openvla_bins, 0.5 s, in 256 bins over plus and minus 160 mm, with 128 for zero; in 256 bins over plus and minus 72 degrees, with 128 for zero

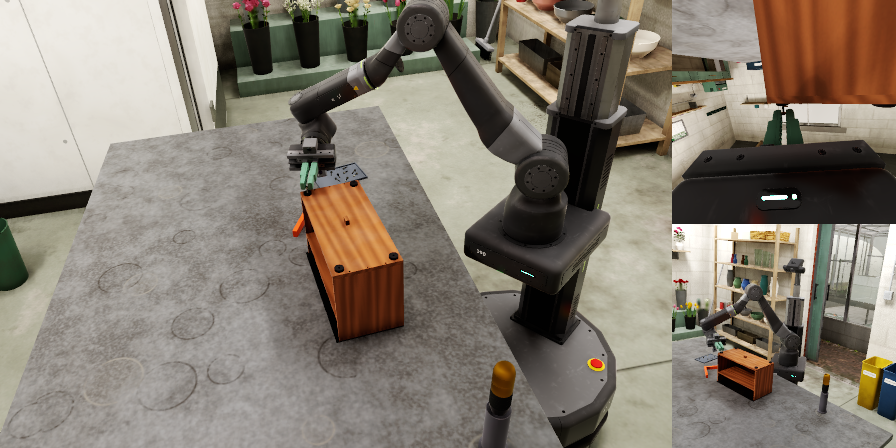R -66 -93 1263, -9 70 -71, 99 0 -13, 6. Base. Camera 867, -8 -81 -59

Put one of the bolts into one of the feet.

129 132 131 128 128 128 0 128 128 128
